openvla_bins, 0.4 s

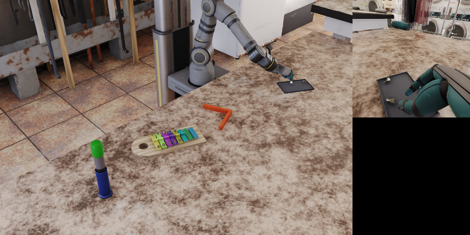R 525 -190 1825, 42 35 84, 77 35 -53, 5, tips 13 26 105, 13 51 106, 5 37 62. Base. Camera 967, -3 -82 -58

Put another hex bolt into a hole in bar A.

138 134 139 160 150 95 16 128 128 128 128 128 128 128 128 128 128 128 128
